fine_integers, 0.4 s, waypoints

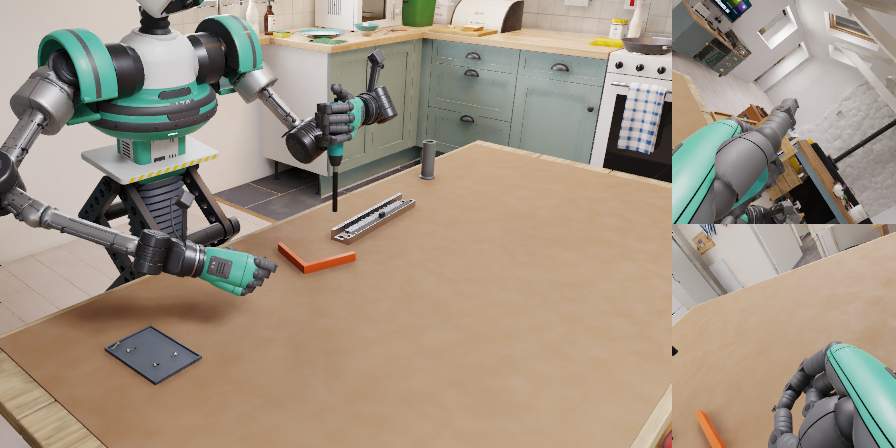R 531 -126 98, -17 89 -42, 99 16 -5, 0, tips 18 40 107, 19 52 108, 7 45 63, -10 43 56, -22 42 51. L 525 -7 372, -51 -86 4, -86 51 -2, 0, tips 65 -96 79, 22 -46 81, 5 -44 82, -12 -37 78, -29 -51 78. Base. Camera 1334 -842 658, -60 69 -41, 75 66 1
53114,-12608,9809,-13879,-15864,-8300,0,1791,3982,10687,1920,5168,10837,686,4497,6294,-1014,4342,5627,-2183,4197,5119,52500,-687,37152,7685,-13880,8361,0,6482,-9556,7931,2153,-4611,8148,487,-4386,8154,-1154,-3722,7821,-2935,-5061,7761,0,0,0

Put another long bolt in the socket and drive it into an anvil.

54165,-6965,10939,-12444,-14640,-9541,0,1989,5567,9765,2313,3469,9343,683,4498,6286,-1030,4359,5595,-2145,4199,5121,52468,-617,37201,7711,-13923,8353,0,6444,-9553,7968,2168,-4675,7920,493,-4429,7845,-1173,-3791,7454,-2932,-5036,7706,0,0,1
